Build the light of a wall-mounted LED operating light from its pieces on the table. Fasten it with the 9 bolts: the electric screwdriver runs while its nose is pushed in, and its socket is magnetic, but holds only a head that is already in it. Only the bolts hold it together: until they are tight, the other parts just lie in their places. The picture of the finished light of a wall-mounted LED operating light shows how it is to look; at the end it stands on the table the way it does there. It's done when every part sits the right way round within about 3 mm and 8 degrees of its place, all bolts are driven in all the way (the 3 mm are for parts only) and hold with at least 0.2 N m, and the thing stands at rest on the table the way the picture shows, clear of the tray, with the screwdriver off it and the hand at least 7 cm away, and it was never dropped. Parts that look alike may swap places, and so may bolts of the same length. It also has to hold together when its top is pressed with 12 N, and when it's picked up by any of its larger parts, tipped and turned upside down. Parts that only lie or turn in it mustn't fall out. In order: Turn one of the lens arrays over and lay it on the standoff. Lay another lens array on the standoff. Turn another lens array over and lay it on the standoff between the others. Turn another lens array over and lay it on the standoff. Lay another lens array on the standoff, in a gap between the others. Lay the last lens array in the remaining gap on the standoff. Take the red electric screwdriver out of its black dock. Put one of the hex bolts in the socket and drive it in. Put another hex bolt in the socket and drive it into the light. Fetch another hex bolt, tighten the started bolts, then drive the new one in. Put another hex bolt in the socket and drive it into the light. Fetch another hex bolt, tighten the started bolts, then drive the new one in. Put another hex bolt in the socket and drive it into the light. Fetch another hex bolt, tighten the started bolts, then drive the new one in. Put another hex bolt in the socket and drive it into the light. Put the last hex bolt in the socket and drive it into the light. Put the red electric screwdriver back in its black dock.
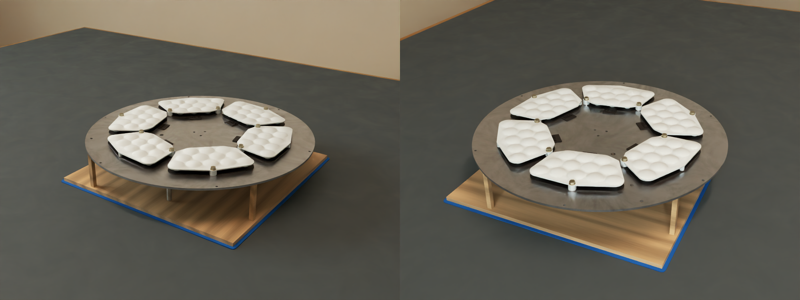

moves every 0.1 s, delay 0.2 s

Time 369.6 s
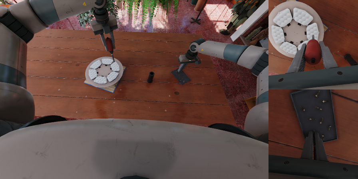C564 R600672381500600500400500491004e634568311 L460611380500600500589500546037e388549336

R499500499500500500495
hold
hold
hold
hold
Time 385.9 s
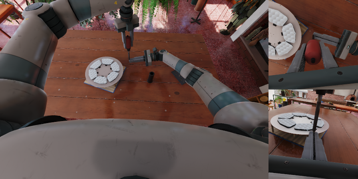C564 R489650390402517495495500600002e585606320 L489615390500600499589501545037e416551347

hold
hold
hold
hold
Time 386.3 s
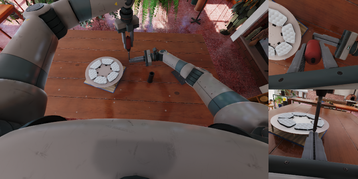C564 R489650390402517495495500600001e585606320 L489616391500600499589500545037e416551347

L500499499
L500497499
L500496499
hold
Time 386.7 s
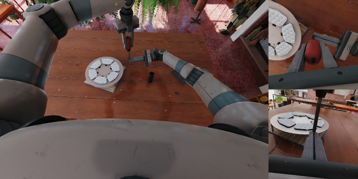C564 R489650390402517495495500600002e586606320 L489616391500600499589501545037e417551347

hold
hold
hold
hold
hold
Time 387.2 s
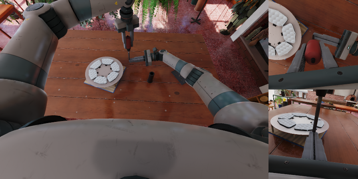C564 R489649390402517495495500600001e586606320 L489615391500600499589501545037e417551347

hold
hold
hold
hold
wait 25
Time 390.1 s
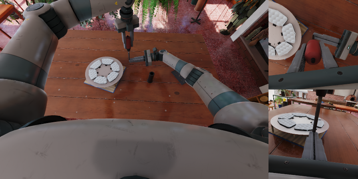C564 R489649390402517495495500600001e585606320 L489615391500600499589501545037e417551347

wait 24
R500499499500500500514
R500499499500500500508
hold
R500499498
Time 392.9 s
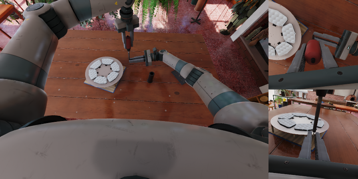C564 R489649391401516495495500600016e585606320 L489615391500600499589501545037e417551347

R500499498500500500497 L500498498
hold
R500498498501500500503
Re497497504 L500498499
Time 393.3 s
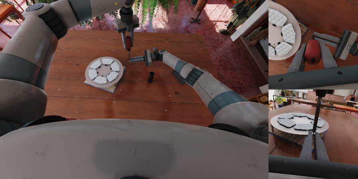C564 R489650391401516495495500600006e585606320 L489615391500600499589501545037e416551347

hold
R500498499500500500500
R501498499 L500497499
R504498499 L500494499
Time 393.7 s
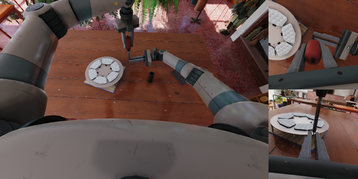C564 R489649391401517495495500600009e586606320 L489615391500600499589501545037e416551347

R510499497502500498500 L498491498
R521501496507499494500 L495487495
R534503494513497489500 L489486490
R548506492520494483500 L480487483
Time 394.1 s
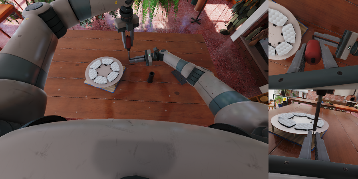C564 R490649391402517495495500600009e587605320 L489614391500600499589501545037e416551347

R557508491525491479500 L470492474
R564509489529488475500 L460498467
R567510488530486473500 L454503461
R569509488529483472500e546459496 L451505459
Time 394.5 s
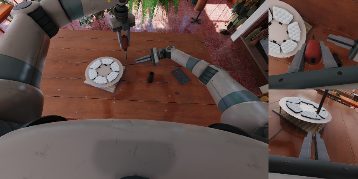C564 R503651389406533495489482598009e600600319 L484611386500600500589500545037e409549345

R570509488528481472500 L452506459
R571510488526478472500 L455507462
R572510487524476472500 L462510468
R572510487522474472500 L471513476
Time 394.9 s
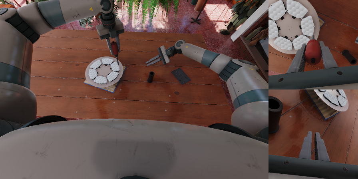C564 R528655385424565496459456580009e617587316 L467613373500600500589500545037e392551338

R572508488520473472500e521466497 L481515484
R571508488518472472500 L490513491
R571507488515471471500 L496508495
R572507487513469471500 L499503498
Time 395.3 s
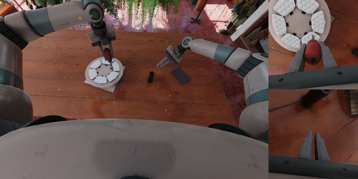C564 R552658381449586497426457552009e628576314 L458617365500600499589500545037e381553331

R570507488510469471500
R567509489507470473500
R557510491505474477500
R545513492503481482500e499493502
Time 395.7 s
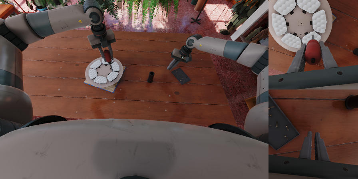C564 R575661378479598499404479517009e633567312 L457619365500600499589501545037e380555331

R529514494501487488500
R515513496500493493500
R506510498
hold
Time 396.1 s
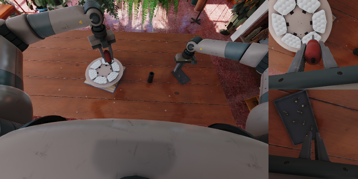C564 R589667376498600500400498495009e634565311 L457620365500600499589501545037e380555331

R500501499
hold
hold
hold
hold
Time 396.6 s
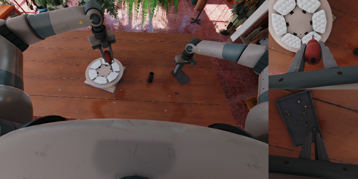C564 R590669376500600499400500494009e634565312 L457620365500600499589501545037e380555331

hold
hold
hold
hold
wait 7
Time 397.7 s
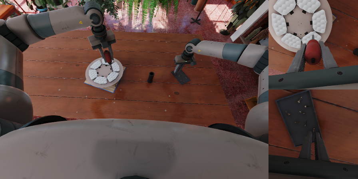C564 R590669376500600499400500494009e634565312 L457620365500600499589501545037e380555331

hold
hold
hold
hold
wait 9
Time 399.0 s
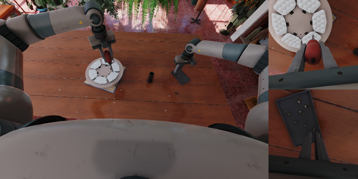C564 R590669376500600499400500494009e634565312 L457620365500600499589501545037e380555331

hold
hold
hold
hold
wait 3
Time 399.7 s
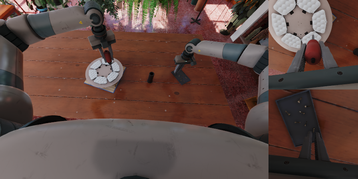C564 R590669376500600499400500494009e634565312 L457620365500600499589501545037e380555331

hold
hold
hold
hold
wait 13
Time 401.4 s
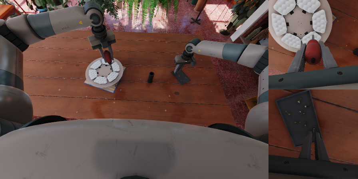C564 R590669376500600499400500494009e634565312 L457620365500600499589501545037e380555331

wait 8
L499498500
R499501498501499500500 L499499501
R499503498 L500500504
R500505497501498500500 L500502506501499500500
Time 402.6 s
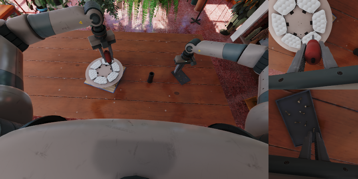C564 R590669376500600499400500494009e634565312 L457620365500600499589501545037e380555331

R500506497 L501503507
R500506498500498500500 L500503506
R500505499 L500503504
R500503500 L500503502
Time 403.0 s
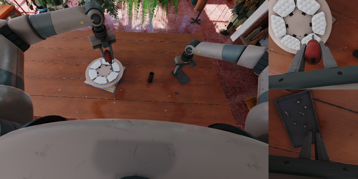C564 R590671375500600500400500492009e634566311 L457622367500600499589500546037e380556331

R500502499500500500503 L500502500
R499500499501500500503 L499501499
R499500498501500500495 L499500499
R500500497
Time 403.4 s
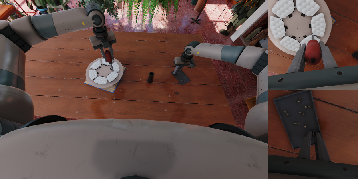C564 R590672375500600500400500491012e633567311 L457623368500600500589500546037e381556331

hold
R500500497
hold
R500499498500500500495
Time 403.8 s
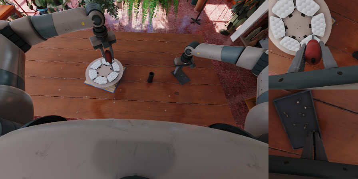C564 R590672375500600501400500491004e634567311 L457623368500600500589500546037e381557331

hold
R500499499
hold
hold
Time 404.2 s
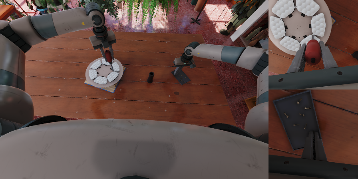C564 R590673375500600501400500491002e634567311 L457623368500600500589500546037e381557331

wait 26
L500499498
L500498498
hold
L500497498
hold
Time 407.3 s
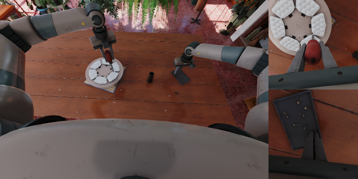C564 R590673375500600501400500491002e634567311 L457623368500600500589500546037e381557331

L500498499
L499499499
L499500500
hold
L500500500
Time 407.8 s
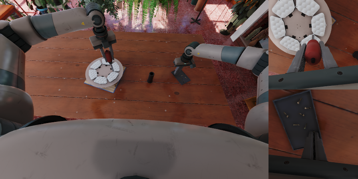C564 R590673375500600501400500491002e634567311 L457623368500600500589500546037e381557331

hold
L500499499
hold
hold
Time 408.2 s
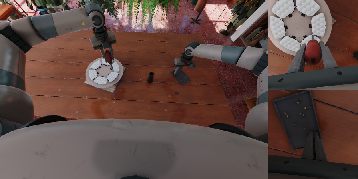C564 R590673375500600501400500491002e634567311 L457624368500600499589500546037e381557331

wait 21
L500499498
L501500498501501500500
hold
L501500498
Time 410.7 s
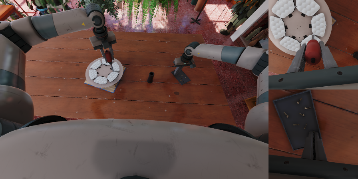C564 R590673375500600501400500491002e634567311 L457624368500600500589500546037e381557331

L500500499500500499500
L500501499
hold
hold
